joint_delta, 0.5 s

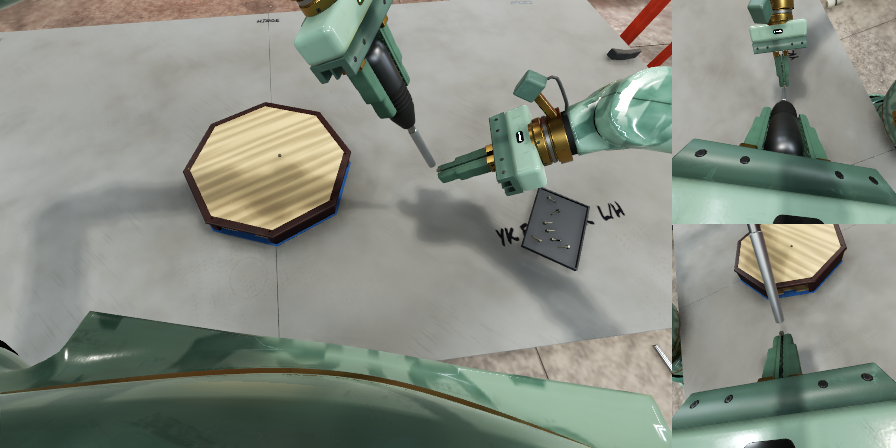R joints 106 59 -112 114 137 -44 131, 461 -133 117, 0 73 -68, 100 0 0, 2. L joints 107 31 -83 109 -97 75 -53, 462 -18 255, 0 -57 -82, -94 28 -19, 36. Torso joints 237. Base. Camera 171 8 489, 43 6 -90, 14 -99 0

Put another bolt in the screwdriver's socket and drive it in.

R514482497503488506529499 L500501501500501500500478 B500500500
